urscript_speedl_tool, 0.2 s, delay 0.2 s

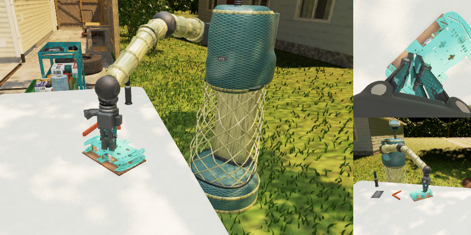R -247 517 905, -5 100 1, 17 0 99, 6. Base. Camera 599, 1 40 92, 100 -3 0

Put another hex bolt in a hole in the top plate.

speedl(in_tool([0.015, -0.002, 0.026, -0.03, 0.03, 0.04]), a=5)
rq_move(255)
set_base([0.000, 0.000, 0.00])
